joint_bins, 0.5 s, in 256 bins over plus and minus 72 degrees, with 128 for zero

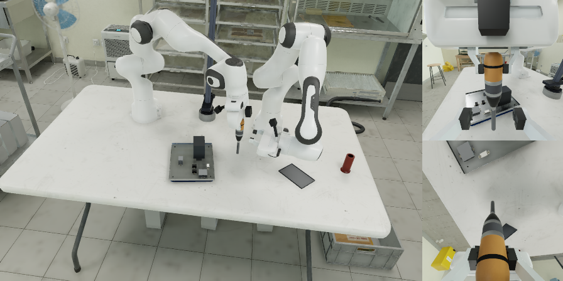R joints 31 24 26 98 -7 51 -20, 460 199 284, 3 17 -98, -98 20 1, 35. L joints -29 20 13 133 65 102 27, 474 264 238, -20 -98 6, -98 20 0, 54. Camera 1648 196 1075, -80 -8 -60, -13 99 4

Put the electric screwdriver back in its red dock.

128 128 128 128 128 128 128 0 130 127 130 131 131 125 127 181
